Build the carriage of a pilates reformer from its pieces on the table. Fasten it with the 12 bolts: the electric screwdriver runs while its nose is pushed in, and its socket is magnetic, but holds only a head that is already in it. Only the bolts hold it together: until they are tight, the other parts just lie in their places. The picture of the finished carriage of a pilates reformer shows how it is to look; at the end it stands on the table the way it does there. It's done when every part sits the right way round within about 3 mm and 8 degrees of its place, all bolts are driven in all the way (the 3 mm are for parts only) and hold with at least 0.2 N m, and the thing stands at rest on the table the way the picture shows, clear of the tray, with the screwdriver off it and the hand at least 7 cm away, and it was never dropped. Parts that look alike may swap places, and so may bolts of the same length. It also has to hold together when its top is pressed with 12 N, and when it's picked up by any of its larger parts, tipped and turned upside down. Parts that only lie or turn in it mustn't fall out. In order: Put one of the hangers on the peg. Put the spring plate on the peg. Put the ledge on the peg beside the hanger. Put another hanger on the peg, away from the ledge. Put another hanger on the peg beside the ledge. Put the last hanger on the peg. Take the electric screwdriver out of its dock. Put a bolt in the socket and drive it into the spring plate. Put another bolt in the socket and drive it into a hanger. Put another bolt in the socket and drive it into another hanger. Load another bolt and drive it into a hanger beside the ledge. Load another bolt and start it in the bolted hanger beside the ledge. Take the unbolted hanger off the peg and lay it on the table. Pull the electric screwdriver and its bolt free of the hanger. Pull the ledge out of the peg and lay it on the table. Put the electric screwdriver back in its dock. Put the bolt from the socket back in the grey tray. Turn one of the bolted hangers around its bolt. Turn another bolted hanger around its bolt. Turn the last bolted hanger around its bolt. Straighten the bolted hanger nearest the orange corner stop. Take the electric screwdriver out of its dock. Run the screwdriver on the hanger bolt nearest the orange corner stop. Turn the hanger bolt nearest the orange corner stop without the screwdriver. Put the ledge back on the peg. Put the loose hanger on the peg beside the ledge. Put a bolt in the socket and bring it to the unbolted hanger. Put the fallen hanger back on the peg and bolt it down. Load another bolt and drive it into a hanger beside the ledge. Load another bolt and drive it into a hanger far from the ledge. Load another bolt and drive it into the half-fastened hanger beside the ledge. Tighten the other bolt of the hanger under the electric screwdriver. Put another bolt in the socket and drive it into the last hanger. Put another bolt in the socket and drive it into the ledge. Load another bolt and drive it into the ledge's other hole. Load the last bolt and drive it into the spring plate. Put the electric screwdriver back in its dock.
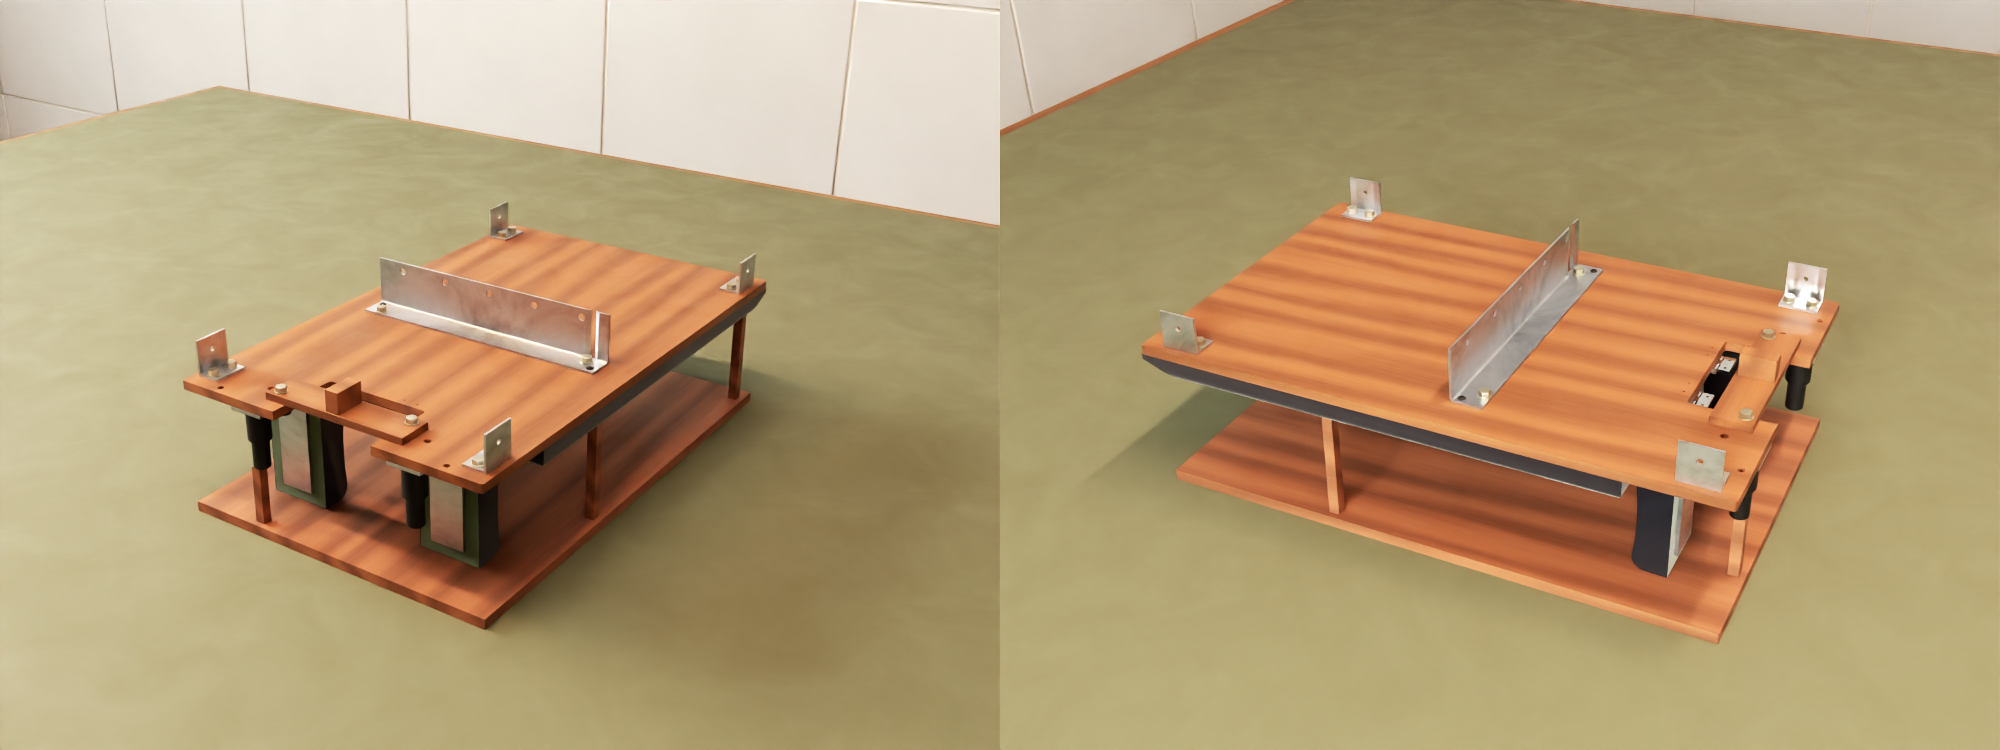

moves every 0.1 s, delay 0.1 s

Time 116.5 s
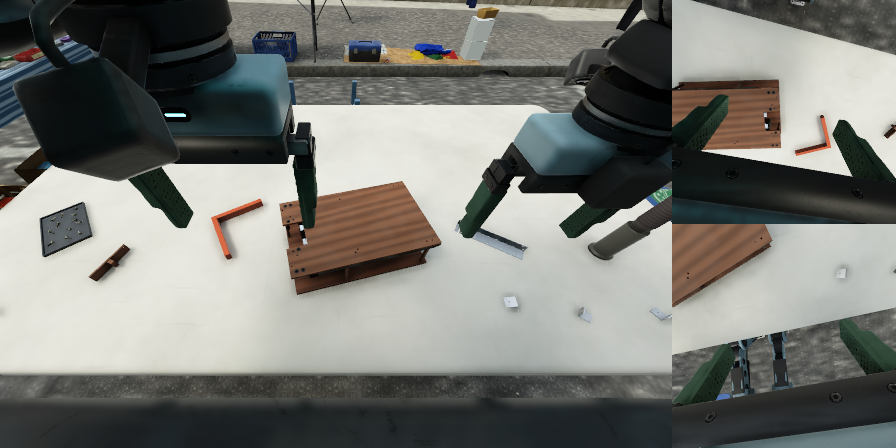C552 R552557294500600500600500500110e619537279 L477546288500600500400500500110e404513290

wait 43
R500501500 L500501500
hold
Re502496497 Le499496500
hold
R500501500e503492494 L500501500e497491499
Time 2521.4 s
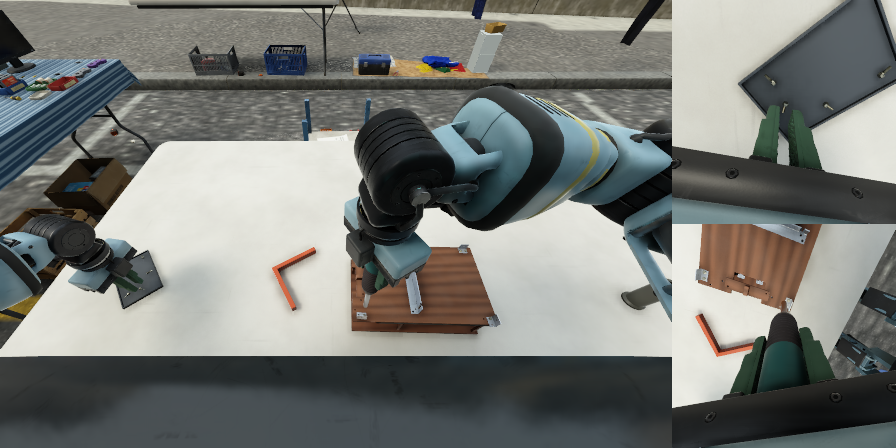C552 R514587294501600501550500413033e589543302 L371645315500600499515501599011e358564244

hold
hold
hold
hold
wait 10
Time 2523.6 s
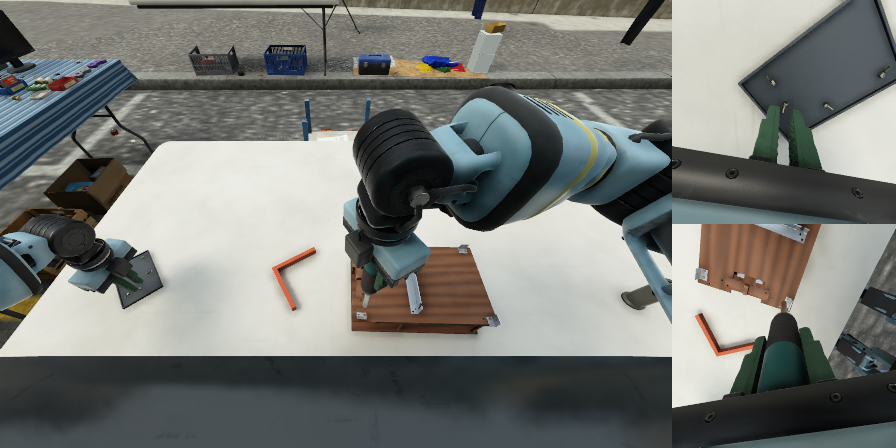C552 R513587293501600501550500413033e588543302 L371645315500600499515501599011e358564244

R495501497
R495501498
R497502499
R499504500
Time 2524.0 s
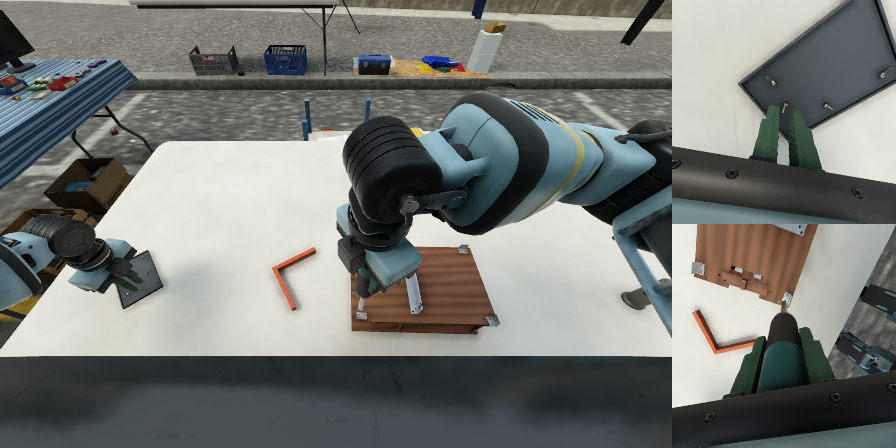C552 R511588293501600501550500413033e586544303 L371645315500600499515501599011e358564244

R500505499
R500505499
R500504499
R500504499
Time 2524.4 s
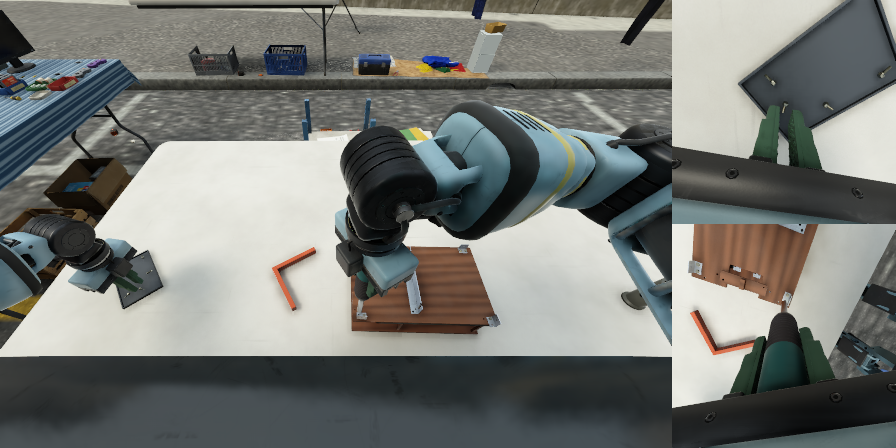C552 R511591292501600501550500413033e586545302 L371645315500600499515501599011e358564244

R500503499
R500502499
R500501499
R500501500
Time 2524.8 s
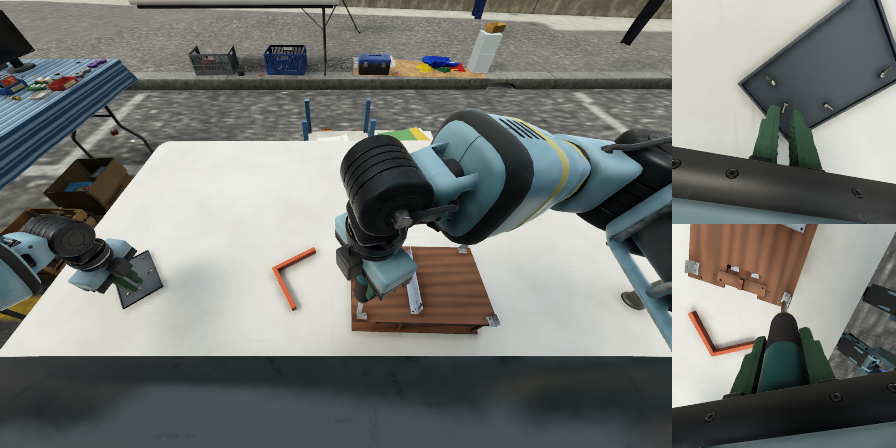C552 R511592292501600501550500413033e586546302 L371645315500600499515501599011e358564244

R500502500
hold
R500501500
R500501500
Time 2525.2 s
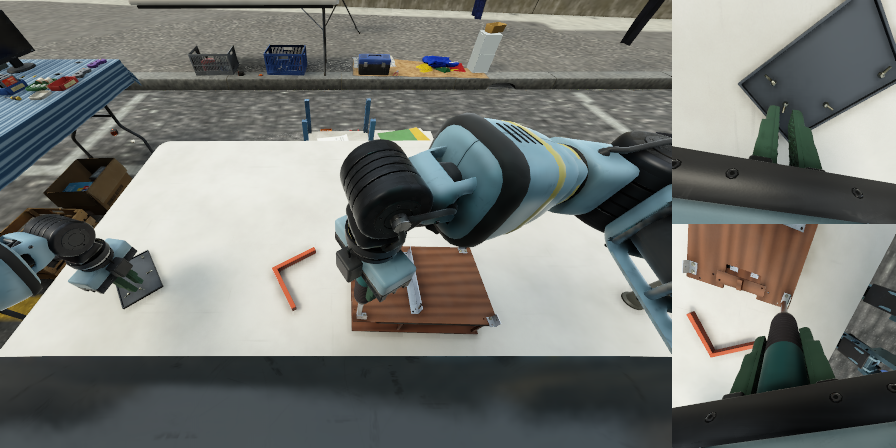C552 R511593292501600501550500413033e586547302 L371645315500600499515501599011e358564244

R500502500
hold
R500501499
R500501499
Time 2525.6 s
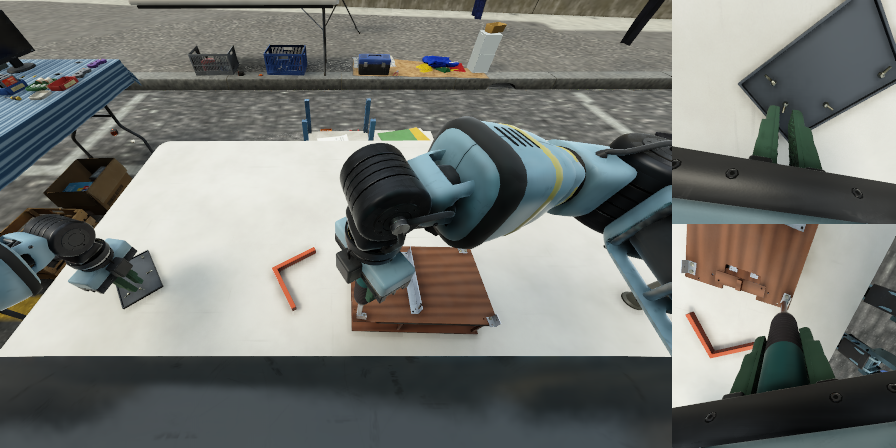C552 R511594292501600501550500413033e586547302 L371645315500600499515501599011e358564244

R500501500
R500501500
R500501500
R500499500
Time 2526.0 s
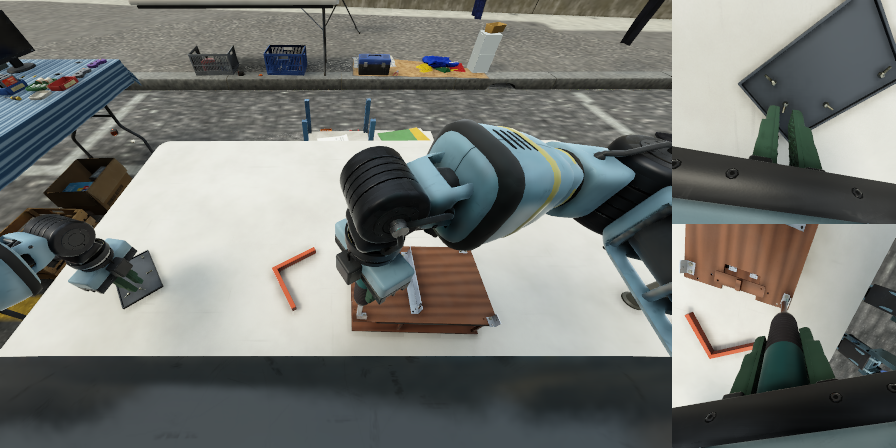C552 R511595292501600501550500413033e586548302 L371645315500600499515501599011e358564244

hold
hold
hold
hold
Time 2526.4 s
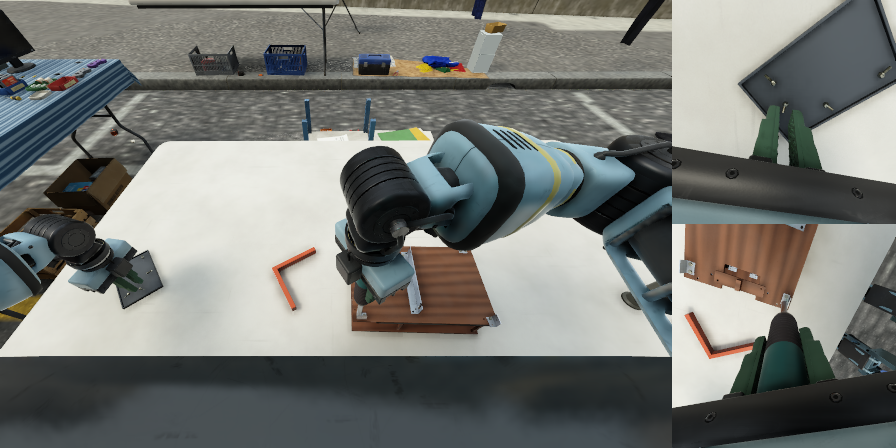C552 R511595292501600501550500413033e586548302 L371645315500600499515501599011e358564244

hold
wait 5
R499500500
hold
R500500500
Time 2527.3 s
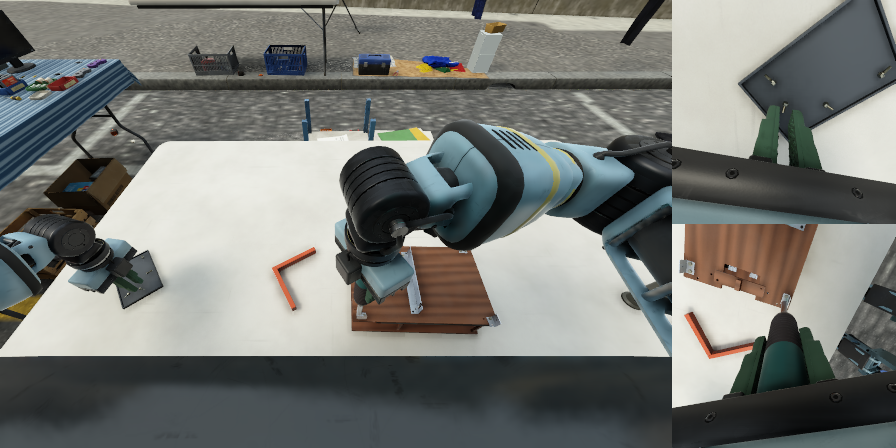C552 R511595292501600500550500413033e586548302 L371645315500600499515501599011e358564244

R501500501
hold
R501500500
R500500499
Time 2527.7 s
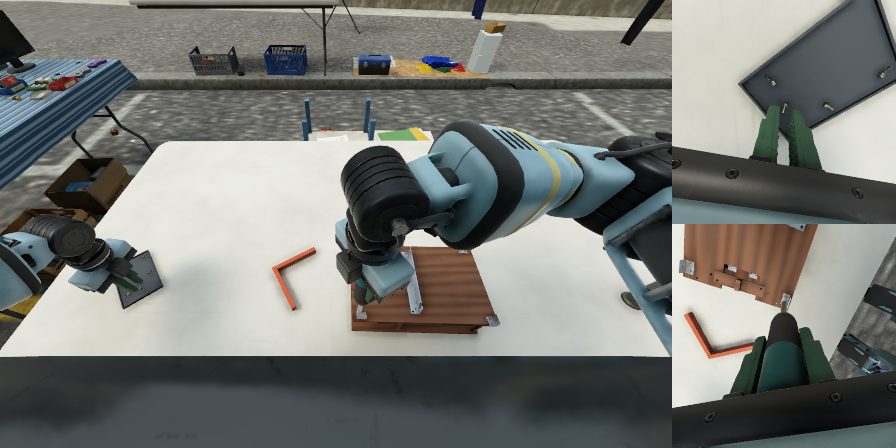C552 R511595292501600500550500413033e586548302 L371645315500600499515501599011e358564244

R500500499
R500500499
hold
R499500500
hold
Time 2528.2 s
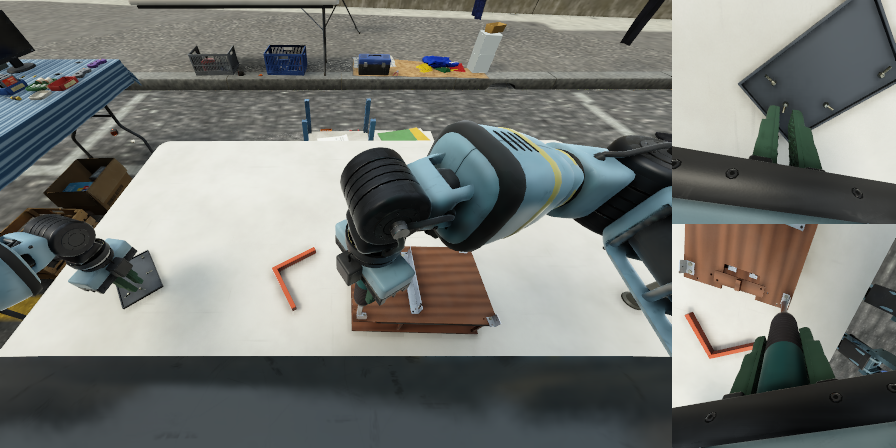C552 R511595292501600501550500413033e586548302 L371645315500600499515501599011e358564244

hold
R500499501
hold
R501500501
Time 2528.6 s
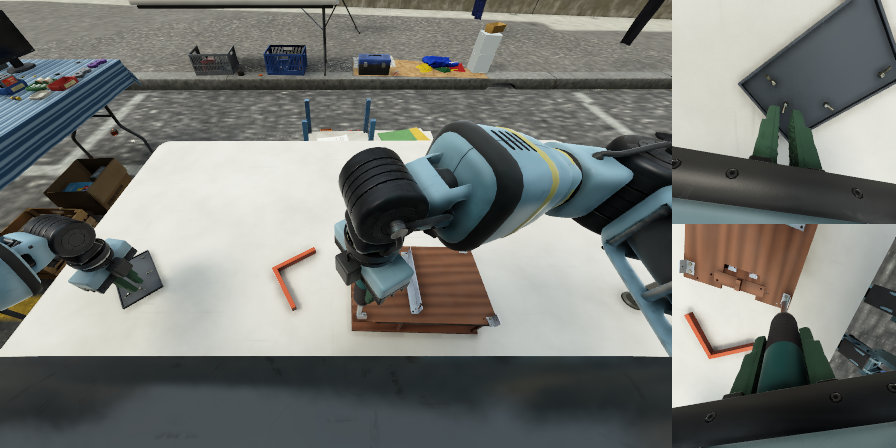C552 R511595292501600500550500414033e586548302 L371645315500600499515501599011e358564244

hold
R501500500
hold
R500499499
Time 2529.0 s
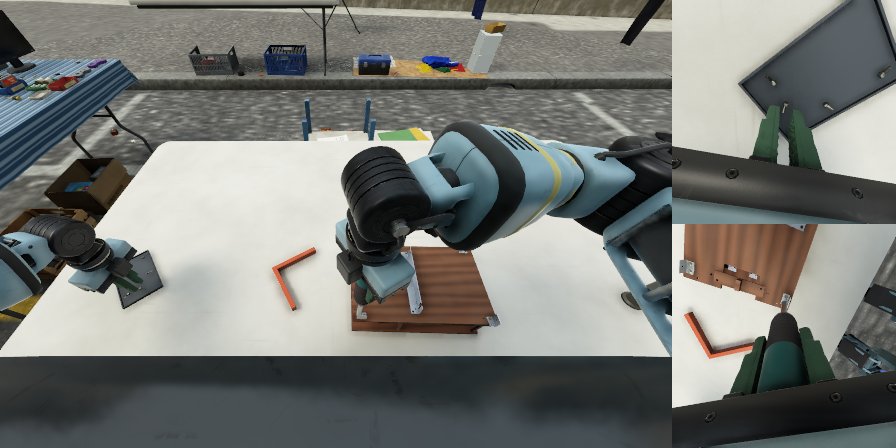C552 R511595292501600500550500413033e586548302 L371645315500600499515501599011e358564244

hold
R499499500
hold
hold
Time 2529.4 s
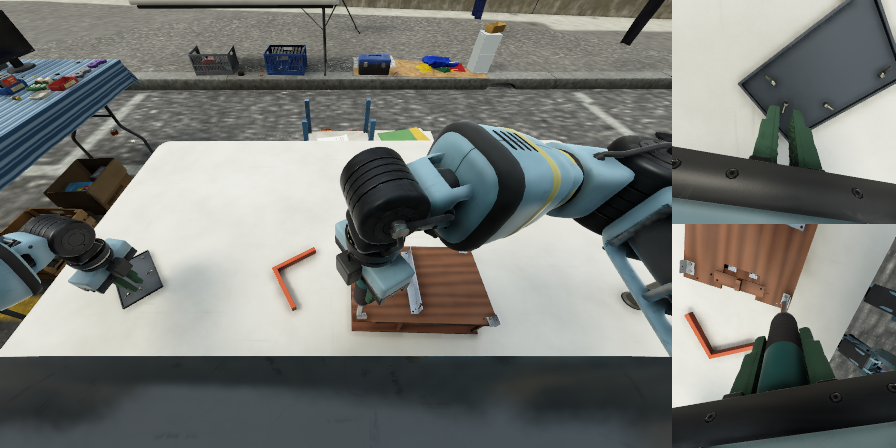C552 R511595292501600501550500413033e586548302 L371645315500600499515501599011e358564244

hold
Re497523498
hold
hold
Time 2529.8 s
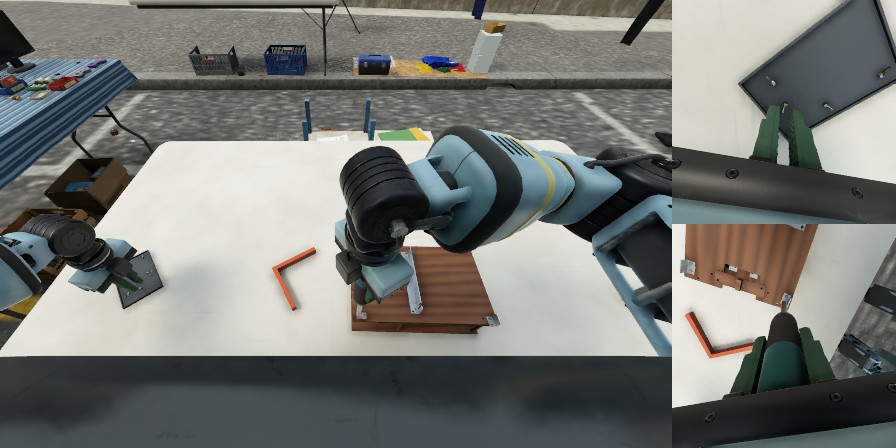C552 R511595292501600501550500413033e585554302 L371645315500600499515501599011e358564244

hold
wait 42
R500502500
R501506500e503497500
R501508500e503493500
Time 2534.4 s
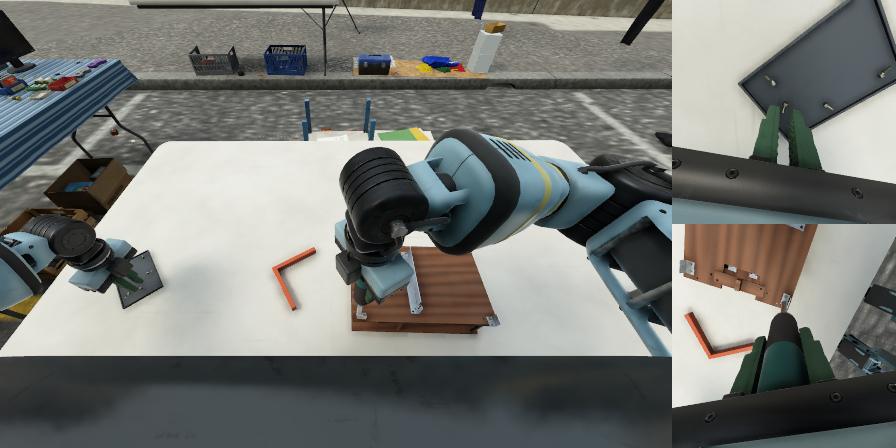C552 R511595292501600501550500413033e585553302 L371645315500600499515501599011e358564244

Re502492501
R500504500500501500500
R500504500
hold
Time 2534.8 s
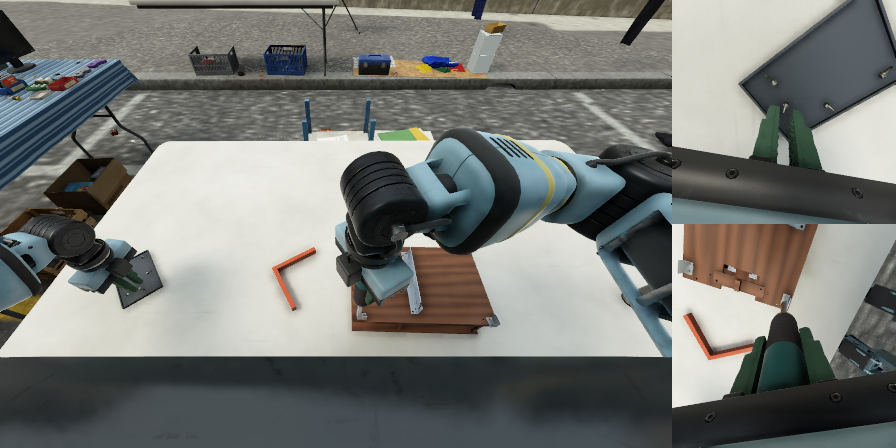C552 R511596292501600501549500413033e586551302 L371645315500600499515501599011e358564244

R500504500
R500504499
hold
hold
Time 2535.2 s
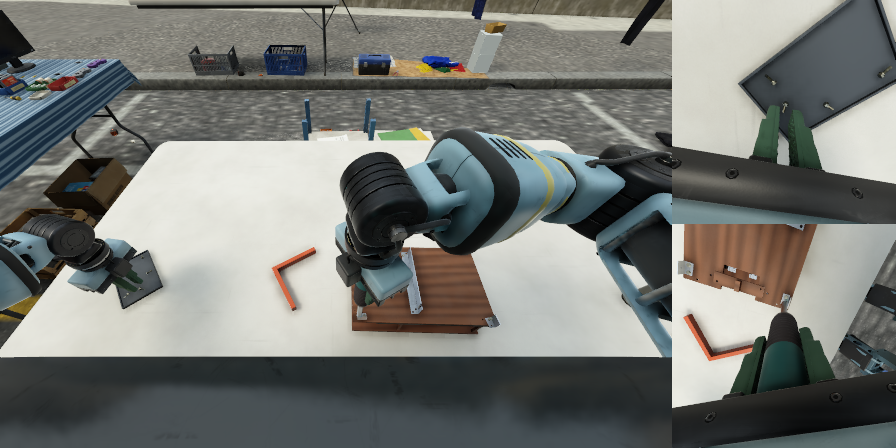C552 R511596292501600501549500413033e586551302 L371645315500600499515501599011e358564244

R500504500500501500500
hold
hold
hold
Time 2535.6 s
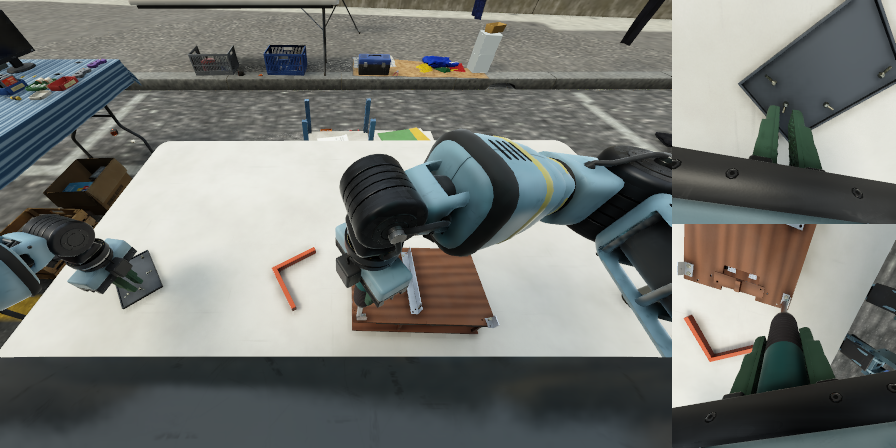C552 R511597292501600501548500413033e586551302 L371645315500600499515501599011e358564244

hold
hold
hold
R500500500
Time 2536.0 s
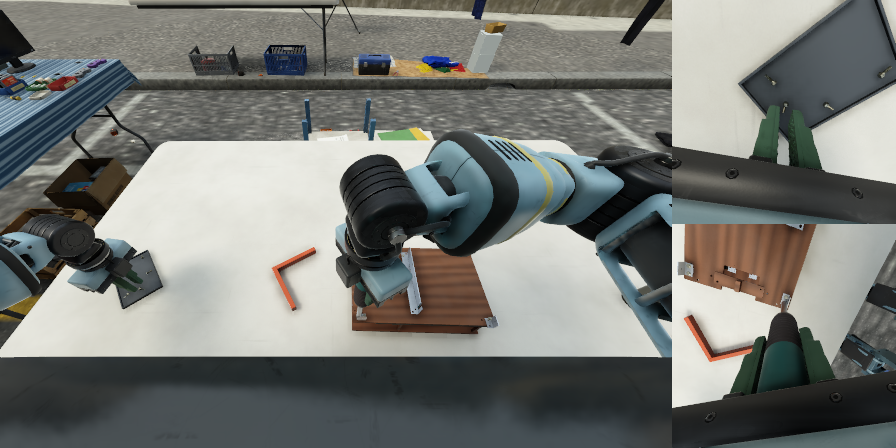C552 R511597292501600501548500413033e586551302 L371645315500600499515501599011e358564244

R500495499500501500500
R500494499
R500495500
hold
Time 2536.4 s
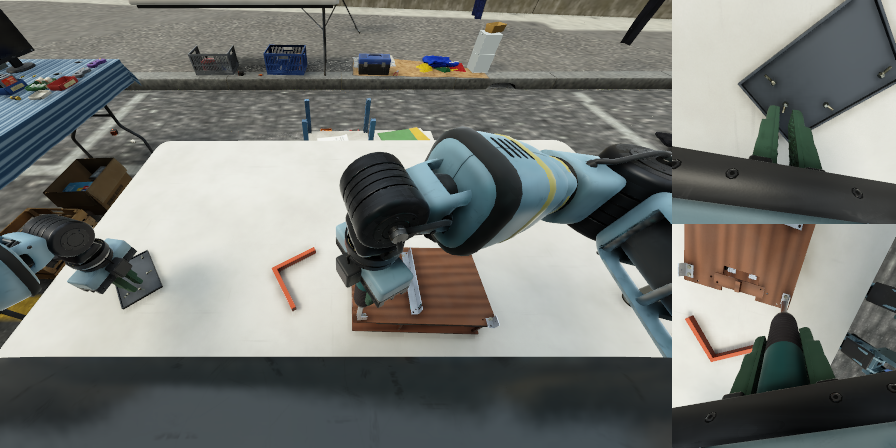C552 R511595291501600501548500412033e586550302 L371645315500600499515501599011e358564244

hold
hold
hold
hold
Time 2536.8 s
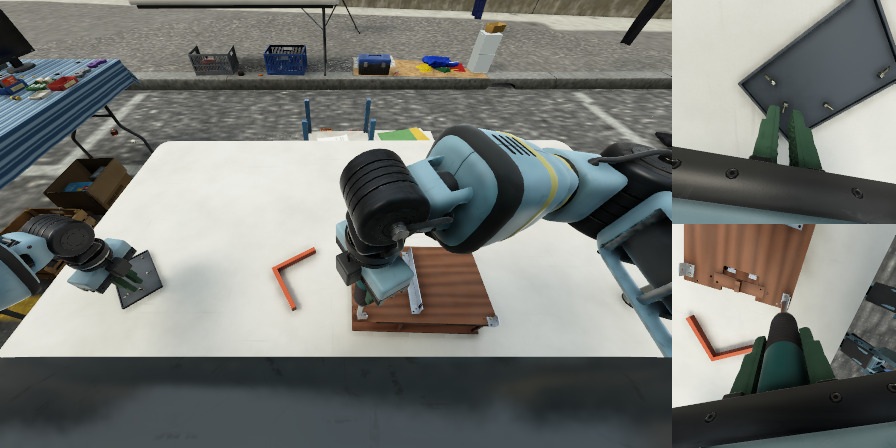C552 R511595292501600501548500412033e586550302 L371645315500600499515501599011e358564244

hold
hold
hold
hold
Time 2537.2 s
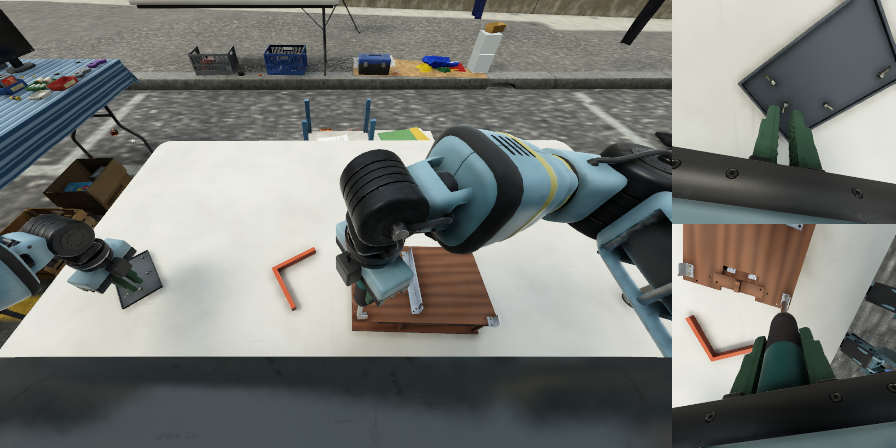C552 R511595291501600501548500412033e586550302 L371645315500600499515501599011e358564244

hold
hold
hold
hold
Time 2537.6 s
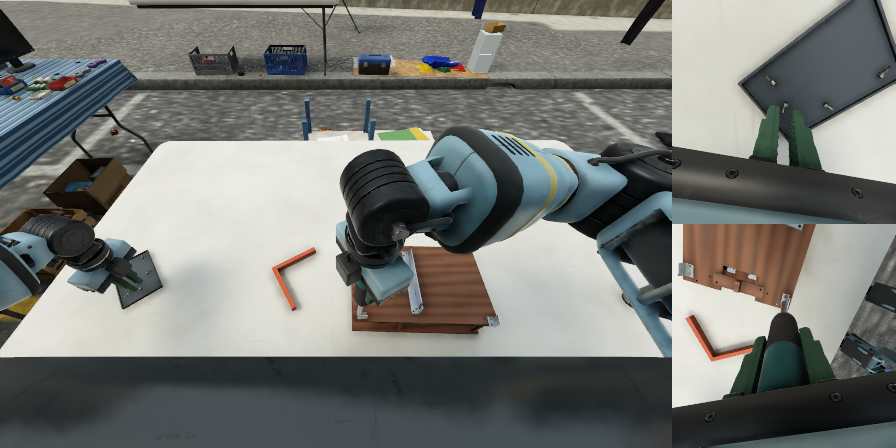C552 R511595292501600501548500412033e586550302 L371645315500600499515501599011e358564244

hold
hold
hold
hold
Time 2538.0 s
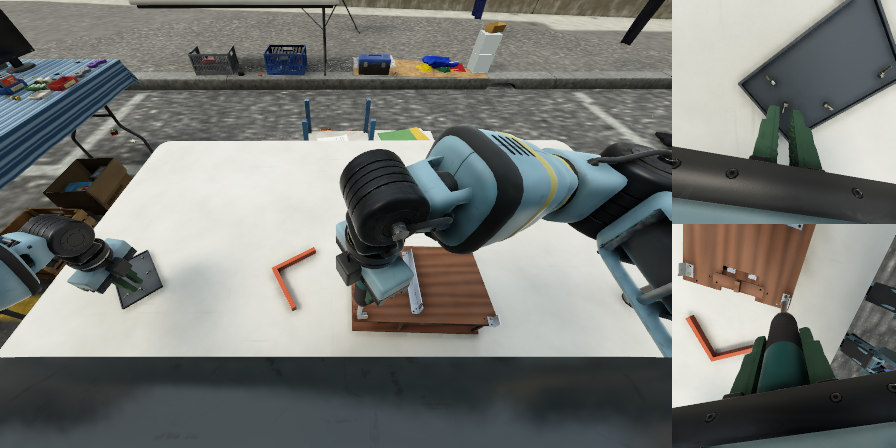C552 R511595292501600501548500412033e586550302 L371645315500600499515501599011e358564244

hold
hold
R500500500
hold
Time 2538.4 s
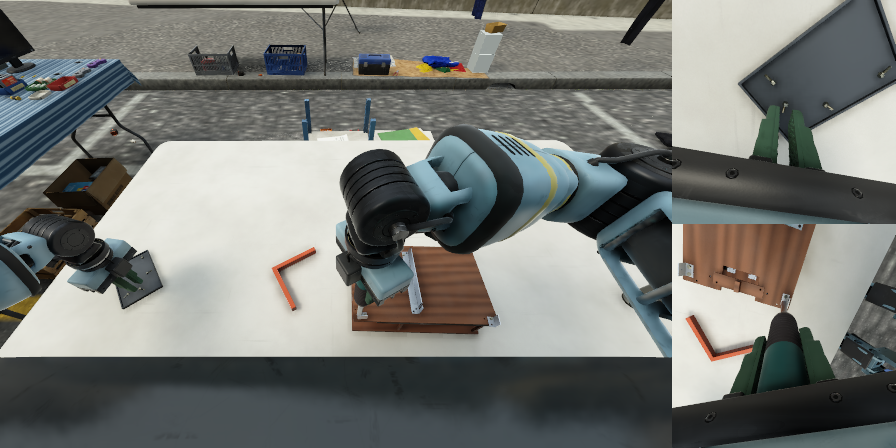C552 R511595292501600501548500412033e586550302 L371645315500600499515501599011e358564244

hold
hold
hold
hold
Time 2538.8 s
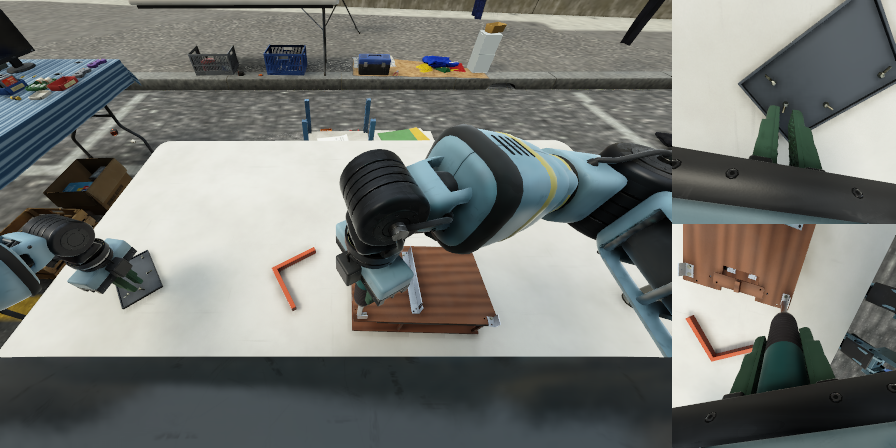C552 R511595292501600501548500412033e586550302 L371645315500600499515501599011e358564244

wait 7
Re499508499
hold
hold
hold
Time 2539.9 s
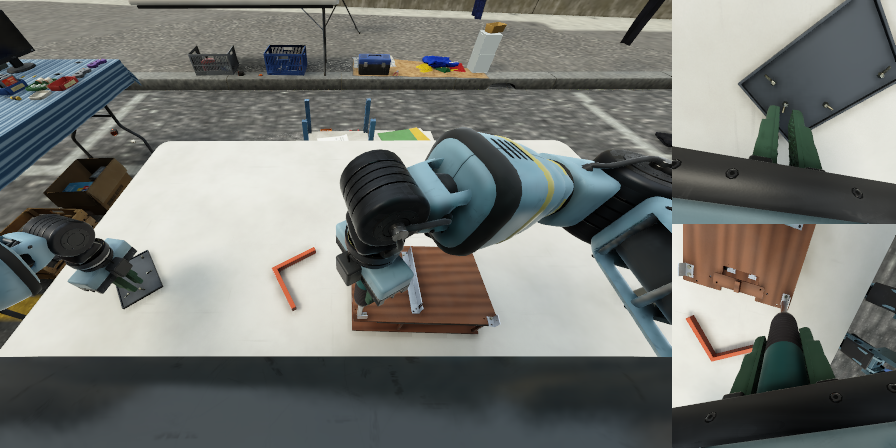C552 R511595292501600501548500412033e585552302 L371645315500600499515501599011e358564244

hold
hold
hold
hold
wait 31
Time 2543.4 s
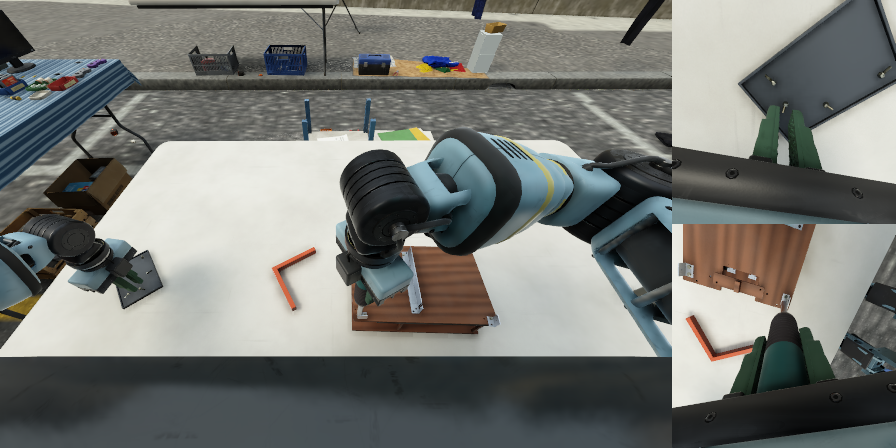C552 R511595292501600501548500412033e585552302 L371645315500600499515501599011e358564244

hold
hold
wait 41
R500502499
R500507499
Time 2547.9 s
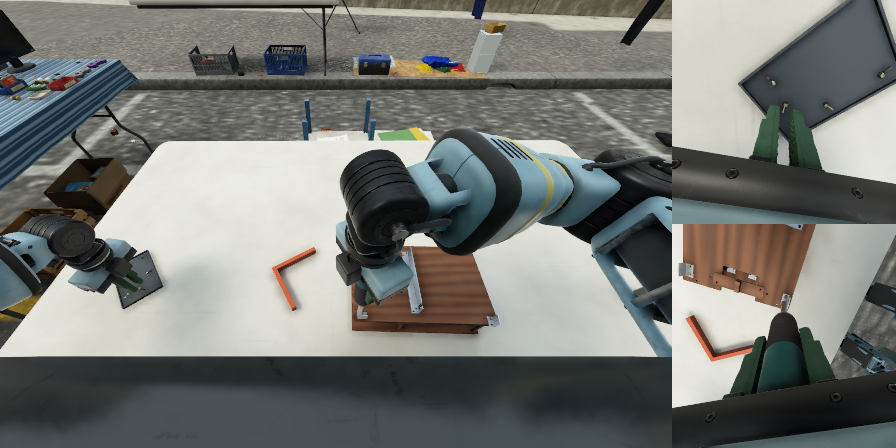C552 R511595292501600501548500412033e585552302 L371645315500600499515501599011e358564244

R501508499500501500500
hold
hold
R500503500499500500500
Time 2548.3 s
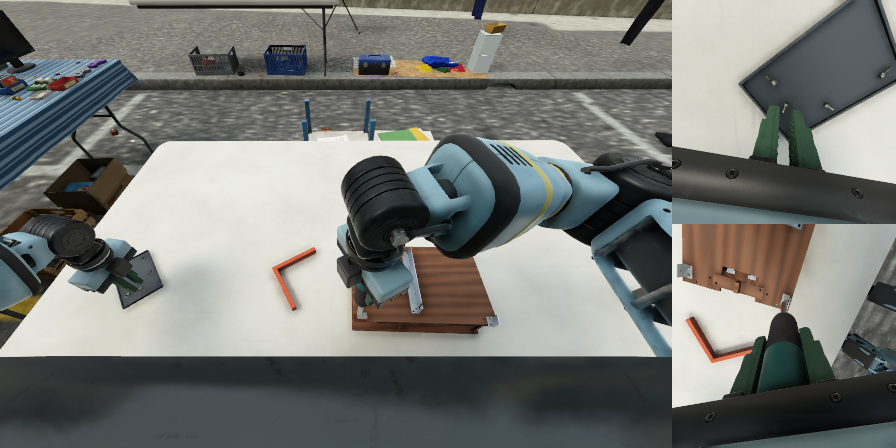C552 R511597292501600502547501412033e586553302 L371645315500600499515501599011e358564244

hold
hold
R500500499
R500496499499501500500
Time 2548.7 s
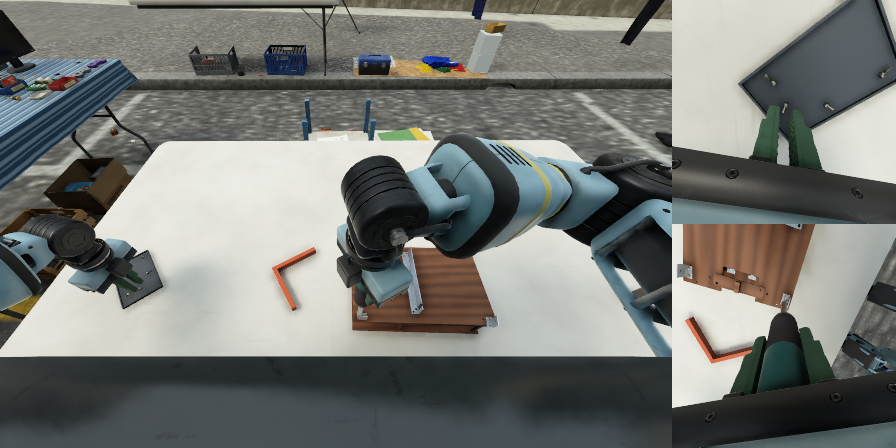C552 R511596292501600501547501412033e586553302 L371645315500600499515501599011e358564244

R500495499
hold
hold
hold
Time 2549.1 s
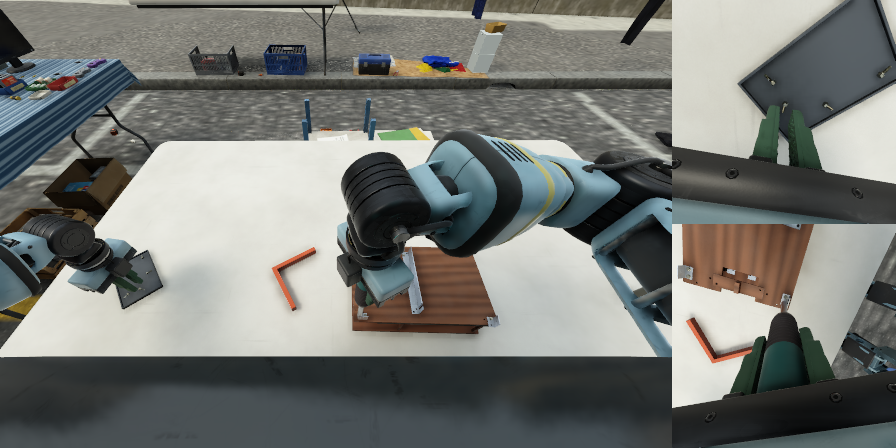C552 R511596291501600501546501411033e586553302 L371645315500600499515501599011e358564244

hold
Re499508499
hold
hold
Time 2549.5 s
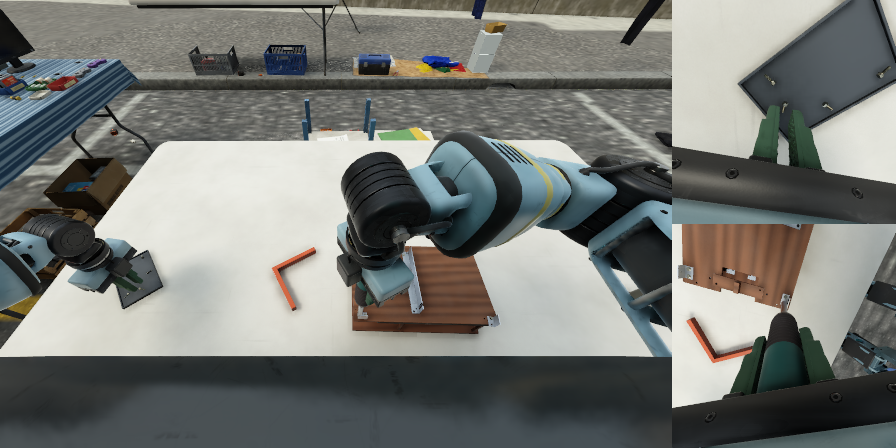C552 R511596291501600501546501411033e585555302 L371645315500600499515501599011e358564244

hold
hold
hold
hold
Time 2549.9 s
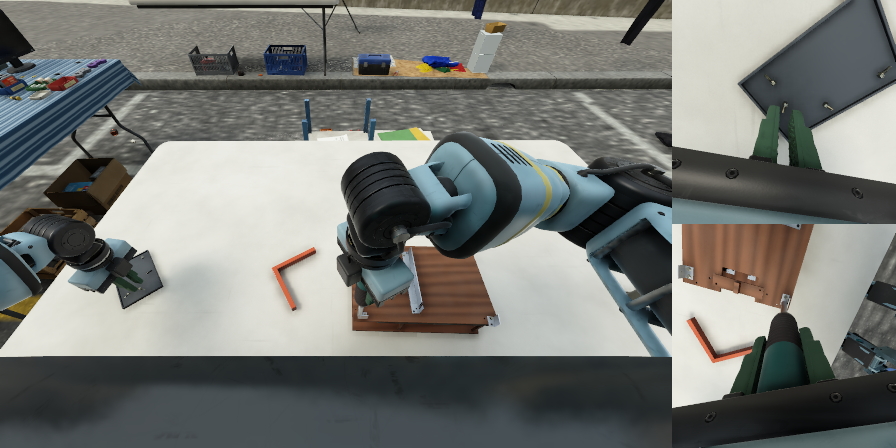C552 R511596291501600501546501411033e585555302 L371645315500600499515501599011e358564244

hold
hold
R500499500
hold
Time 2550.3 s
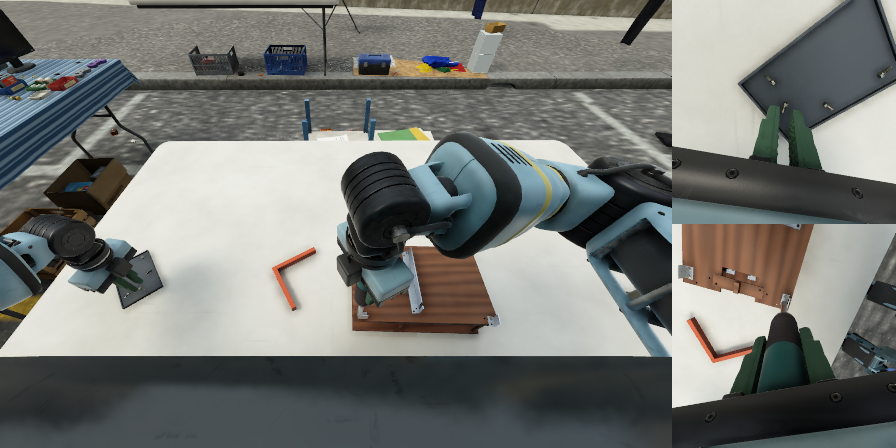C552 R511596292501600501546500411033e585555302 L371645315500600499515501599011e358564244

hold
R500500500
hold
hold
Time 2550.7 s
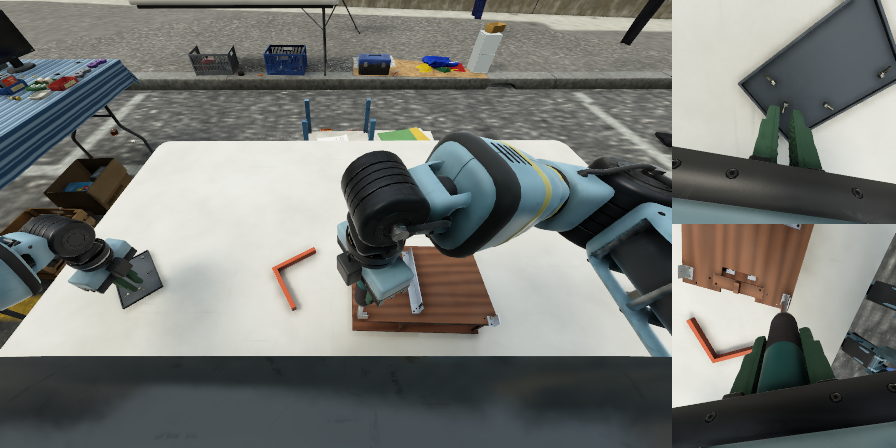C552 R511596292501600501546500411033e585555302 L371645315500600499515501599011e358564244

hold
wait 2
R500499499
hold
hold
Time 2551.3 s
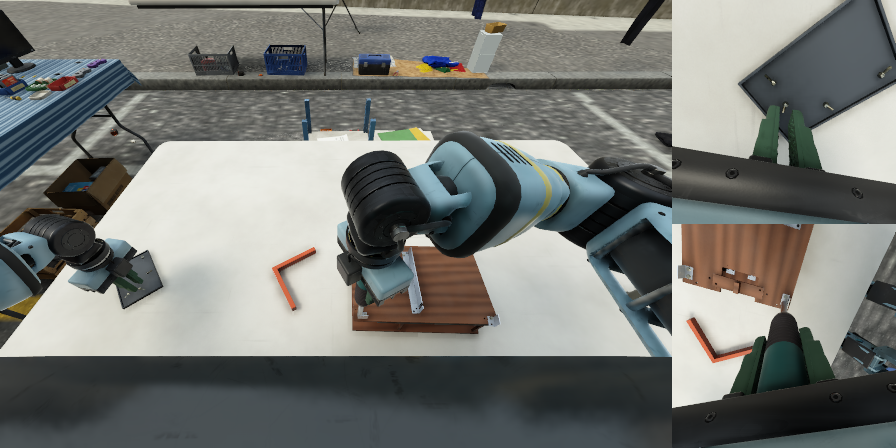C552 R511596292501600501546500411033e585555302 L371645315500600499515501599011e358564244

hold
hold
Re499506499
hold
Re500498500
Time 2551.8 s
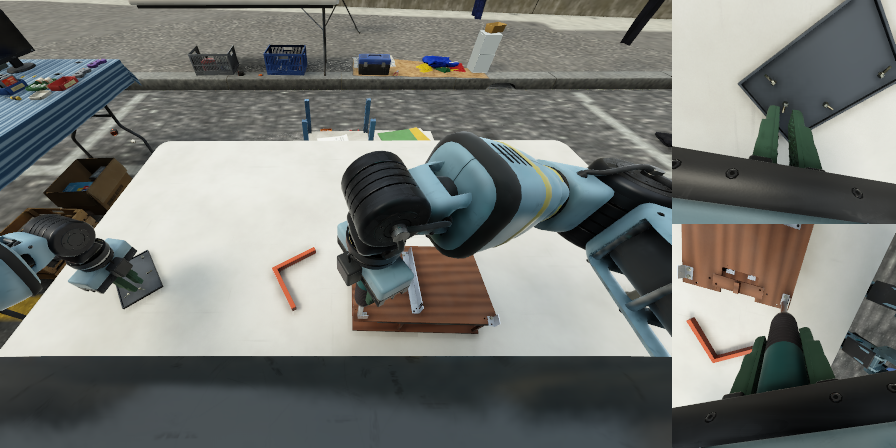C552 R511596292501600501546501411033e585556301 L371645315500600499515501599011e358564244

R500498500e501492501
Re502490501
Re501490501
hold
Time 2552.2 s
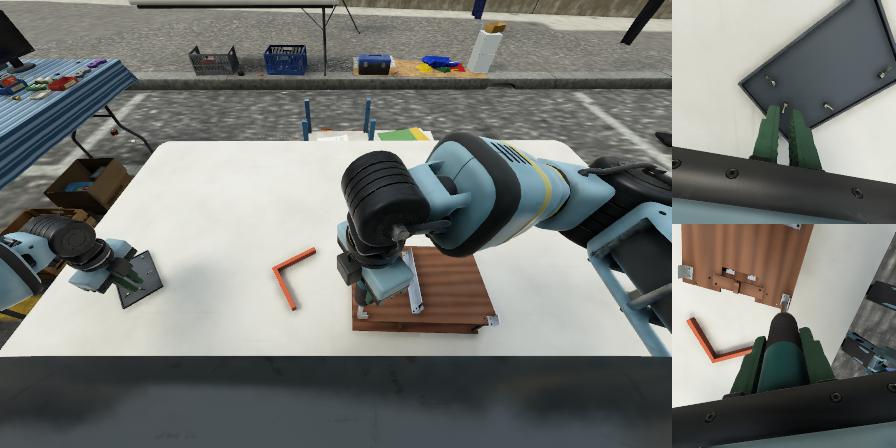C552 R511596292501600501546500411033e586553302 L371645315500600499515501599011e358564244

R499499499500501500500
R499504499
R500508499
R500503500
